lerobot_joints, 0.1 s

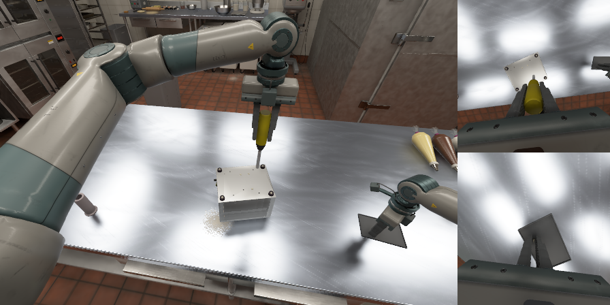R joints 51 62 -73 91 -109 74 -16, 546 -478 15, -2 -2 -100, 72 -69 0, 10. L joints 97 13 -82 90 -84 100 78, 598 -16 378, 0 0 -100, 0 -100 0, 32. Torso joints 770. Camera 138 10 740, 71 11 -69, 15 -99 0
{"right_j1.pos": 51.2, "right_j2.pos": 61.6, "right_j3.pos": -73.3, "right_j4.pos": 91.2, "right_j5.pos": -109.1, "right_j6.pos": 74.1, "right_j7.pos": -16.3, "right_grip.pos": 8, "left_j1.pos": 96.6, "left_j2.pos": 12.8, "left_j3.pos": -81.8, "left_j4.pos": 89.7, "left_j5.pos": -83.6, "left_j6.pos": 99.7, "left_j7.pos": 77.9, "left_grip.pos": 25, "t1.pos": 770.1}

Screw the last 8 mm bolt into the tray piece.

{"right_j1.pos": 51.2, "right_j2.pos": 61.7, "right_j3.pos": -73.4, "right_j4.pos": 91.3, "right_j5.pos": -109.2, "right_j6.pos": 74.1, "right_j7.pos": -16.2, "right_grip.pos": 8, "left_j1.pos": 96.7, "left_j2.pos": 12.8, "left_j3.pos": -81.8, "left_j4.pos": 89.8, "left_j5.pos": -83.5, "left_j6.pos": 99.7, "left_j7.pos": 78.0, "left_grip.pos": 18, "t1.pos": 770.2}
